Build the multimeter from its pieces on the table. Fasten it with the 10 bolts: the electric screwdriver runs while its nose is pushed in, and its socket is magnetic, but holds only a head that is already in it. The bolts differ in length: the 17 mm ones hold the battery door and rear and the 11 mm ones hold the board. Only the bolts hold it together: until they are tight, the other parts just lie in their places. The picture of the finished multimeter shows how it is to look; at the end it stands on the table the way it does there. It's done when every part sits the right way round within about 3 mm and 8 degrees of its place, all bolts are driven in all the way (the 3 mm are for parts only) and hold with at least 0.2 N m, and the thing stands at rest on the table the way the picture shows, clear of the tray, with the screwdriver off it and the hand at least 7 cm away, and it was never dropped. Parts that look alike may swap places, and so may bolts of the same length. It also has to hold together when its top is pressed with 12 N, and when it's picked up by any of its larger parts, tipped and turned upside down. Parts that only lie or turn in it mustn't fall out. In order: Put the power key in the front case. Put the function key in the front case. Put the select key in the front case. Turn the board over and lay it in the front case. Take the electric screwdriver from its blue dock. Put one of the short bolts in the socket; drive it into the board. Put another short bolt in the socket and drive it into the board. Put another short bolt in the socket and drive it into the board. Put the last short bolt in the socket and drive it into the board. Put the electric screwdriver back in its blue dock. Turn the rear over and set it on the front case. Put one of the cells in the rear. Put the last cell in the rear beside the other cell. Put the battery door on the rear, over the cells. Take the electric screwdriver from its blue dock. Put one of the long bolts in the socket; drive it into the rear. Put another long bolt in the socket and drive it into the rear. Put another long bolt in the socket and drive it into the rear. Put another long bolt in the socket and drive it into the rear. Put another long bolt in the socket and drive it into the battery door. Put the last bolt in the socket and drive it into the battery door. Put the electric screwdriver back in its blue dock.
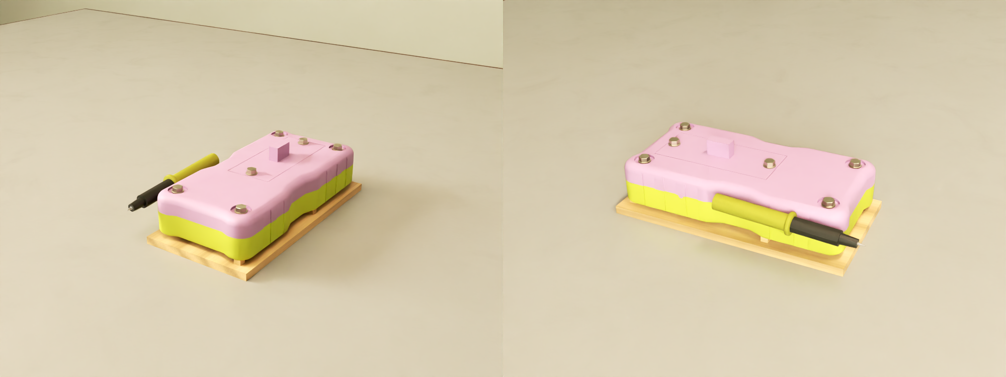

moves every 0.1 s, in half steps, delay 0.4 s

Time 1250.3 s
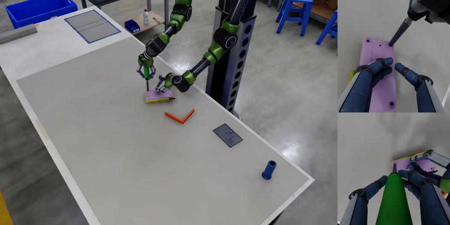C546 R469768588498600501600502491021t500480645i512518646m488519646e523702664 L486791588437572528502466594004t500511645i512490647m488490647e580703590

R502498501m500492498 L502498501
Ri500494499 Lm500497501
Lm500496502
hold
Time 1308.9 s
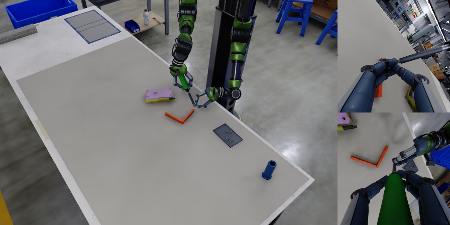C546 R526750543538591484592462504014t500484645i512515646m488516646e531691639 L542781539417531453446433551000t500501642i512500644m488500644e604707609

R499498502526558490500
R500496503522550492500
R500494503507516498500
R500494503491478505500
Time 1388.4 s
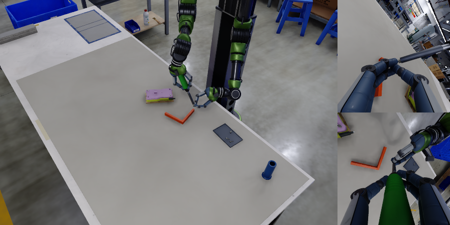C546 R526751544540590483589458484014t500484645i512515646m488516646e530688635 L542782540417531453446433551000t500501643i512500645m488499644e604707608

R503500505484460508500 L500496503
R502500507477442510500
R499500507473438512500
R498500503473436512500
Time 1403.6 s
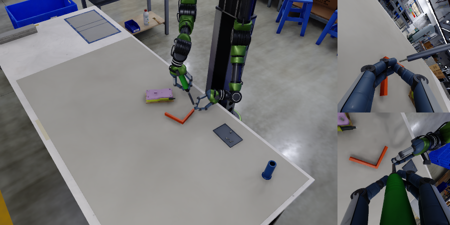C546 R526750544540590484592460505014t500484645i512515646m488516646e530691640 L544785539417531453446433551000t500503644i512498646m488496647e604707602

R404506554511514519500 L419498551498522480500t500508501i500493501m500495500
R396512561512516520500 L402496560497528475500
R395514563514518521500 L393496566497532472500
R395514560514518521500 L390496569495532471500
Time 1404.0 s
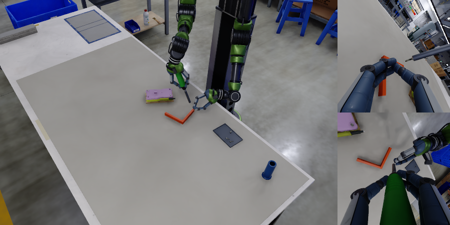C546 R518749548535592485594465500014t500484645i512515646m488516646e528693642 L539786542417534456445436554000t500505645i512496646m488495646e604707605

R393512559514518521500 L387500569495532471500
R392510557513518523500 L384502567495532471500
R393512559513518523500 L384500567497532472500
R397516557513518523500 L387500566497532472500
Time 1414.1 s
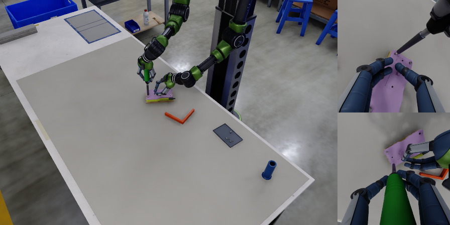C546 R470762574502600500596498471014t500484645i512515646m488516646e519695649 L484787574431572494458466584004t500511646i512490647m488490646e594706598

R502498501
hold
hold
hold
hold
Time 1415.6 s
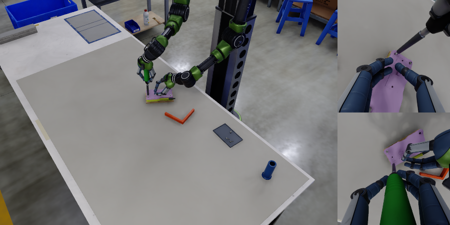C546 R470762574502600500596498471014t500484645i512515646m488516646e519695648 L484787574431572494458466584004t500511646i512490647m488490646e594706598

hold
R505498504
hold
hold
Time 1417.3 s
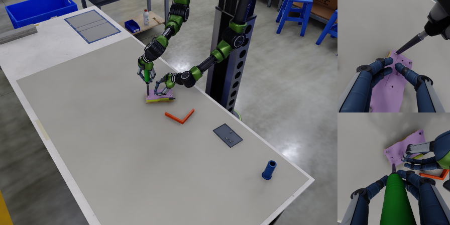C546 R470763575502600499596498471014t500484645i512515646m488516646e519695649 L484787574431572494458466584004t500511646i512490647m488490646e594706598

hold
R500498500m500478489
R501498498
R501500498
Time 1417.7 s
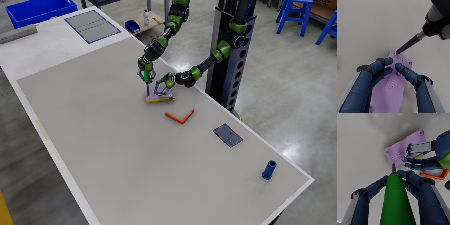C546 R470764574502600499596498471014t500484645i512515646m488516646e519695649 L484787574431572494458466584004t500511646i512490647m488490646e594706598

hold
R503498500
R504498501
R503500502
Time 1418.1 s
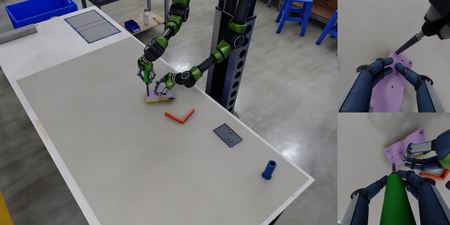C546 R470764574502600500596498471014t500484645i512515646m488516646e518695648 L484787574431572494458466584004t500511646i512490647m488490646e594706598

R501500506
R501500506
hold
hold
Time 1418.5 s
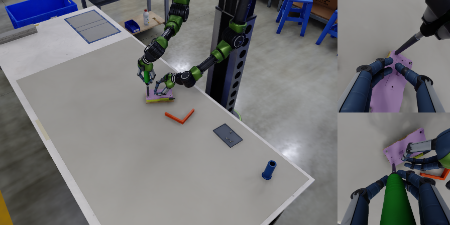C546 R470764574502600500596498471014t500484645i512515646m488516646e519694648 L484787574431572494458466584004t500511646i512490647m488490646e594706598

hold
hold
hold
hold
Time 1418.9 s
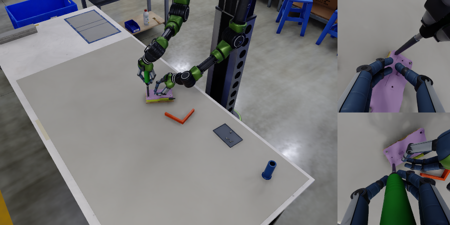C546 R470765574502600500596498471014t500484645i512515646m488516646e519695648 L484787574431572494458466584004t500511646i512490647m488490646e594706598

R500500503
R500508503
R500512503
R502516504
Rm500477489
hold
Rt500523489i500485494
hold
R502510504
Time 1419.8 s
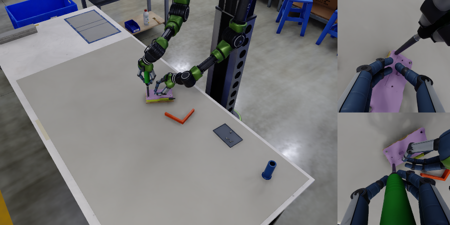C546 R470766574502600499596498471014t500484645i512515646m488516646e518694648 L484787575431572494458466584004t500511646i512490647m488490646e593706598

Ri500484494
R502510504
Rm500476489
hold
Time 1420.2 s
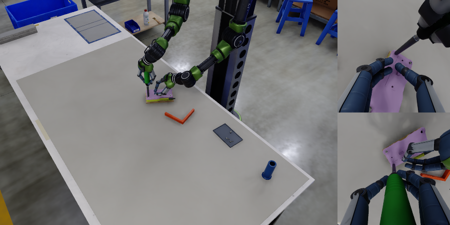C546 R470766574502600499596498471014t500484645i512515646m488516646e518694648 L484787575431572494458466584004t500511646i512490647m488490646e593706598

R502510504
hold
R502510504
hold
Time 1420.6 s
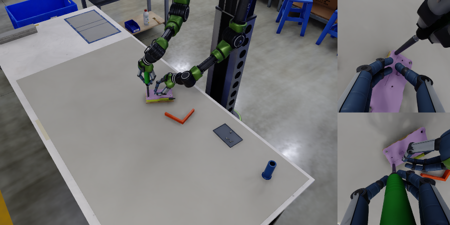C546 R470766574502600499596498471014t500484645i512515646m488516646e518694647 L484787575431572494458466584004t500511646i512490647m488490646e593706598

R502510504
hold
R502512504
hold
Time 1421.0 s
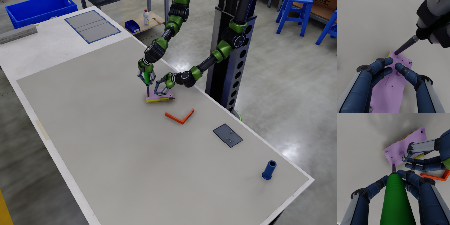C546 R470767574502600500596498471014t500484645i512515646m488516646e518694647 L484787575431572494458466584004t500511646i512490647m488490646e593706598

hold
hold
hold
hold
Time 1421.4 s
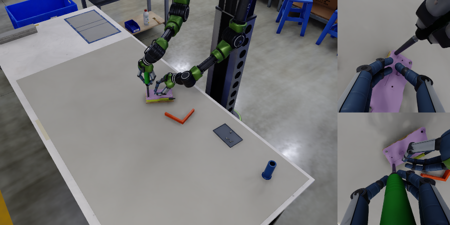C546 R470767574502600500596498471014t500484645i512515646m488516646e518694647 L484787575431572494458466584004t500511646i512490647m488490646e593706598

hold
R502512504
hold
hold
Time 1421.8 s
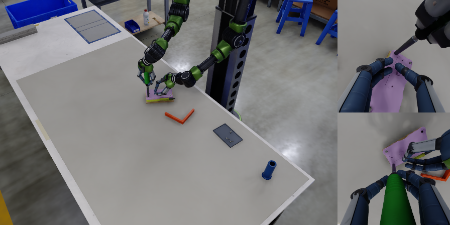C546 R470767574502600500596498471014t500484645i512515646m488516646e518694647 L484787575431572494458466584004t500511646i512490647m488490646e593706598

hold
hold
hold
hold
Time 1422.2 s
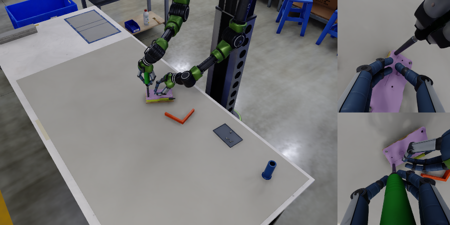C546 R470767574502600500596498471014t500484645i512515646m488516646e518694647 L484787575431572494458466584004t500511646i512490647m488490646e593706598

R503512505
hold
hold
hold
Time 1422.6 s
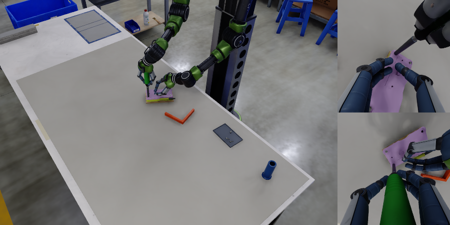C546 R470767574502600500596498471014t500484645i512515646m488516646e518694647 L484787575431572494458466584004t500511646i512490647m488490646e593706598

hold
hold
R501512506
hold
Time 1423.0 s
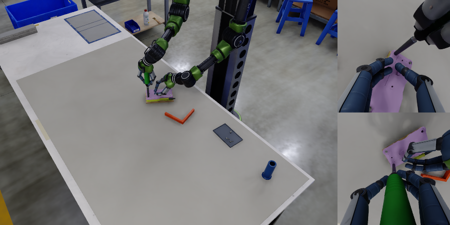C546 R470767574501600500596498471014t500484645i512515646m488516646e518694647 L484787575431572494458466584004t500511646i512490647m488490646e593706598

hold
hold
hold
hold
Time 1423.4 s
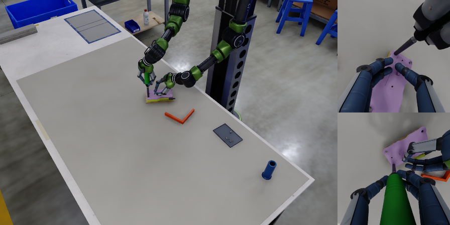C546 R470768574501600500596498471014t500484645i512515646m488516646e518694647 L484787575431572494458466584004t500511646i512490647m488490646e593706598

hold
R502512504
hold
R503510505500502500500
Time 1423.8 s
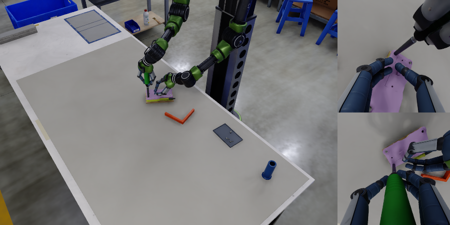C546 R470768574502600500596498471014t500484645i512515646m488516646e518694647 L484787575431572494458466584004t500511646i512490647m488490646e593706598

Rm500477489
hold
R503512505
hold
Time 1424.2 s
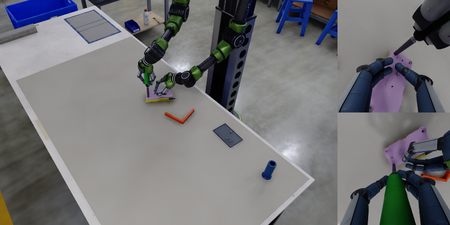C546 R470768574502600500596498471014t500484645i512515646m488516646e518694647 L484787575431572494458466584004t500511646i512490647m488490646e593706598

hold
hold
hold
hold
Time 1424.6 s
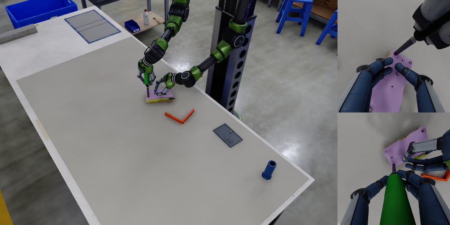C546 R470768574501600499595498470014t500484645i512515646m488516646e518694647 L484787575431572494458466584004t500511646i512490647m488490646e593706598

hold
hold
hold
hold
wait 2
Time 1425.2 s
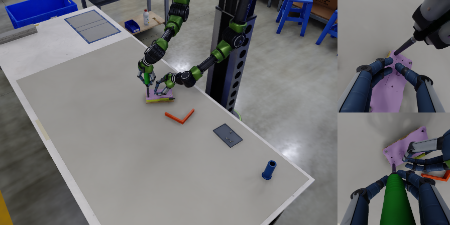C546 R470768574501600499595498470014t500484645i512515646m488516646e518694647 L484787575431572494458466584004t500511646i512490647m488490646e593706598

hold
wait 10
Rt500522490i500485494
R502510507t500518492i500488495m500480491
R502506507t500515494i500490496m500483492
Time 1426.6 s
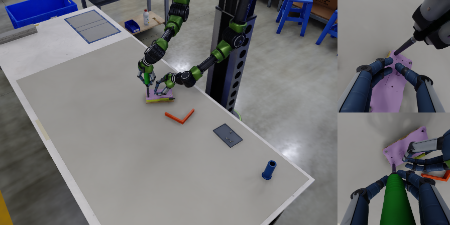C546 R470768574501600499595498470014t500484645i512515646m488516646e518694647 L484787575431572494458466584004t500511646i512490647m488490646e593706598

Rt500513495i500492497m500484493
Rt500512496i500493498m500485494
Rt500511497i500494498m500486495
Rt500510497m500487495
hold
Rt500509497i500495498m500488495
Ri500495499m500488496
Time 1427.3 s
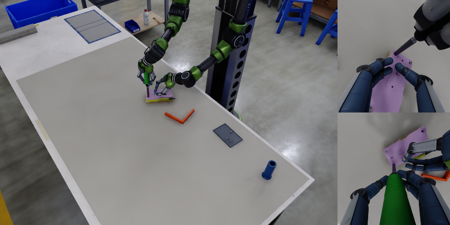C546 R470768574502600499595498470015t500483645i512515646m488516646e518694647 L484787574431572494458466584004t500511646i512490647m488490646e594706598

hold
L502504501
L503508500502500501500
Rm500488496 L503508500
L503508500
L504508501
L503510500501500498500
L500508500
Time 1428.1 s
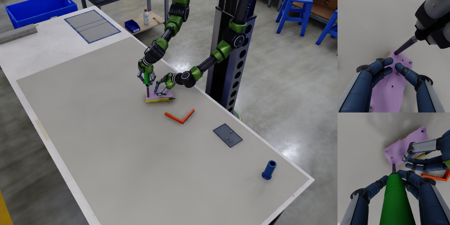C546 R470768574501600499595498470016t500483645i512515646m488516646e518694647 L484788574431572494458466584004t500511646i512490647m488490646e593706598

L499506502
L499504502
L500504503
L500504503
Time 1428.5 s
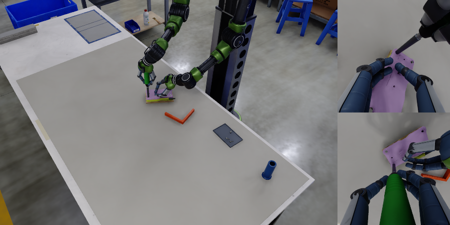C546 R470768574501600499595498470016t500483645i512515646m488516646e518694647 L485790574431572495458465584004t500511646i512490647m488490646e592706597

L500504503
L500504503
L499504502
L500506500
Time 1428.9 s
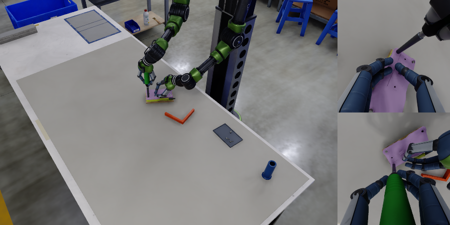C546 R470768574501600499595498470016t500483645i512515646m488516646e518694647 L485791574431572495458465584004t500511646i512490647m488490646e591706597

Rm500489496 L500506500m500499501
R500498503500500500500 L500498503m500498502
L500498503m500496502
hold
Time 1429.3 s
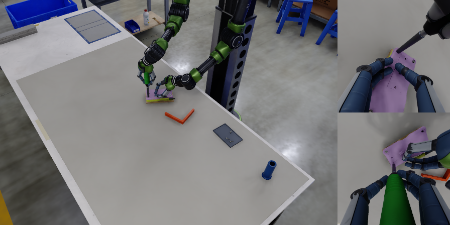C546 R470768574501600499595498470016t500483645i512515646m488516646e518694647 L484791574431572495458465584003t500511646i512490647m488492646e590706596

Ri500495498 Lm500496502
hold
Lm500495502
hold
